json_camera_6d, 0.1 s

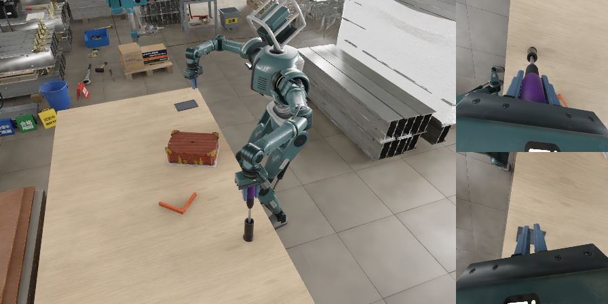R -202 -398 1964, 2 77 64, -67 49 -56, 9. L 85 166 1224, 2 76 65, -94 22 -24, 34. Base. Camera 1185, -2 -76 -65
{"right": {"position": [-0.202, -0.398, 1.964], "rotation": [0.744, 0.422, -0.519, -0.668, 0.486, -0.563], "gripper": 0.009}, "left": {"position": [0.085, 0.166, 1.224], "rotation": [0.329, 0.605, -0.725, -0.944, 0.225, -0.241], "gripper": 0.034}, "base": [0.000, 0.000, 0.000]}

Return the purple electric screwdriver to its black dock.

{"right": {"position": [-0.202, -0.398, 1.965], "rotation": [0.744, 0.422, -0.519, -0.668, 0.486, -0.563], "gripper": 0.010}, "left": {"position": [0.085, 0.189, 1.244], "rotation": [0.329, 0.606, -0.724, -0.944, 0.223, -0.242], "gripper": 0.000}, "base": [0.000, 0.000, 0.000]}
